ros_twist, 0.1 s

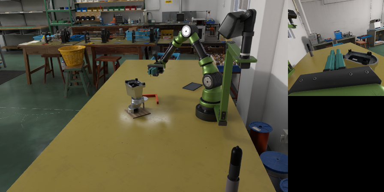R 348 -33 249, 18 98 8, 98 -18 0, 6. Camera 173 1244 648, 16 -91 -39, -99 -16 -4

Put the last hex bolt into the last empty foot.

twist: {linear: {x: 0.040, y: -0.006, z: 0.000}, angular: {x: 0.00, y: 0.00, z: 0.00}}
gripper: {position: 0.000}
